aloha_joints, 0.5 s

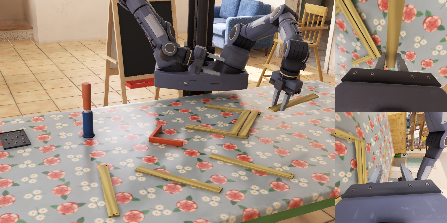R joints 14 41 24 116 66 43 -53, 403 52 996, -1 97 -26, 0 26 97, 52. L joints 11 61 17 43 -27 87 -47, 623 259 909, -16 -12 -98, 75 63 -20, 30. Torso joints 508. Base. Camera 2128 -153 1446, -93 0 -36, -1 100 2
[0.197, 1.067, 0.290, 0.747, -0.478, 1.512, -0.816, 0.27, 0.245, 0.715, 0.427, 2.027, 1.153, 0.757, -0.922, 0.47, 0.508, 0.000, 0.000, 0.000]

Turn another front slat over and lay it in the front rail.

[0.333, 1.009, 0.384, 0.819, -0.124, 1.558, -0.372, 0.19, 0.260, 1.074, 0.571, 1.947, 1.399, 0.733, -1.300, 0.47, 0.508, 0.000, 0.000, 0.000]
